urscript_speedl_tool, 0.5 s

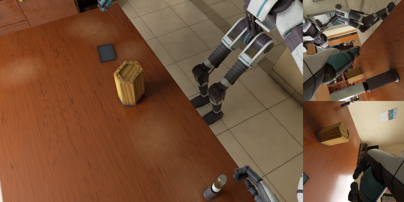R -261 673 1016, -63 76 -14, 22 0 -98, 1, tips 24 43 133, 27 74 135, 9 54 92. L 301 855 176, -89 37 26, -30 -3 -95, 0, tips 84 -117 99, 33 -101 130, 7 -105 137. Base. Camera 1008, 0 83 55, 100 -1 0

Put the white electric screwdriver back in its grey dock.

speedl(in_tool([0.000, 0.000, 0.000, 0.00, 0.00, 0.00]), a=5) # right
rq_move(254) # right
set_thumb([0.000, 0.000, 0.000]) # right
set_index([0.000, 0.000, 0.000]) # right
set_middle([0.000, 0.000, 0.000]) # right
speedl(in_tool([-0.192, 0.004, -0.095, 0.00, 0.00, 0.00]), a=5) # left
rq_move(255) # left
set_thumb([0.000, 0.000, 0.000]) # left
set_index([0.000, 0.000, 0.000]) # left
set_middle([0.000, 0.000, 0.000]) # left
set_base([0.000, 0.000, 0.000])
